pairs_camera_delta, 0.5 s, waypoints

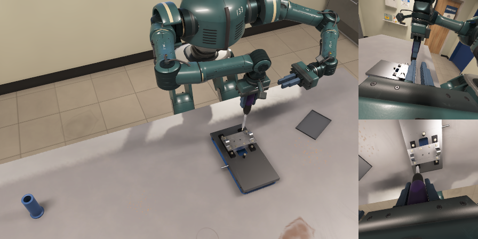R 259 -64 1226, -2 61 79, -93 28 -24, 34. L 397 -138 1244, -92 35 -18, -39 -69 61, 13. Base. Camera 1091, 0 -66 -75

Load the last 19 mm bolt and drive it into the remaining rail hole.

R: position x=+0 y=+4 z=+5 rotation rx=+0.0 ry=+0.1 rz=+0.0 grip=-34 | L: position x=+0 y=+0 z=+0 rotation rx=-0.1 ry=-0.1 rz=+0.1 | base forward=+0 left=+0 turn_left=+0.0
